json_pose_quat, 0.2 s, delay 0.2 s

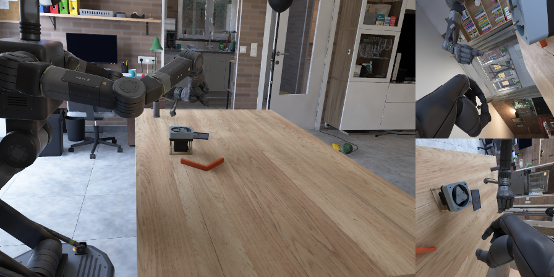R 640 29 250, 59 4 -81, -20 98 -10, 11, tips 15 29 125, 15 66 125, 6 43 74, -10 40 66, -22 39 60. L 690 243 220, 94 -32 -9, 28 90 -32, 0, tips 18 -40 105, 19 -54 107, 7 -45 63, -10 -43 56, -22 -42 51. Base. Camera 385 -1295 536, 19 93 -31, 98 -18 5
{"right": {"position": [0.640, 0.029, 0.250], "rotation": [0.310, -0.110, 0.944, -0.016], "gripper": 0.011, "thumb": [0.015, 0.029, 0.125], "index": [0.015, 0.066, 0.125], "middle": [0.006, 0.043, 0.074], "ring": [-0.010, 0.040, 0.066], "little": [-0.022, 0.039, 0.060]}, "left": {"position": [0.690, 0.243, 0.220], "rotation": [0.638, -0.001, 0.738, -0.219], "gripper": 0.000, "thumb": [0.018, -0.040, 0.105], "index": [0.019, -0.054, 0.107], "middle": [0.007, -0.045, 0.063], "ring": [-0.010, -0.043, 0.056], "little": [-0.022, -0.042, 0.051]}, "base": [0.000, 0.000, 0.000]}

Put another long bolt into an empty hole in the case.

{"right": {"middle": [0.006, 0.043, 0.075], "little": [-0.021, 0.039, 0.059]}, "left": {"position": [0.639, 0.214, 0.195], "rotation": [0.620, 0.158, 0.735, -0.227], "thumb": [0.018, -0.043, 0.103], "index": [0.019, -0.051, 0.105]}}
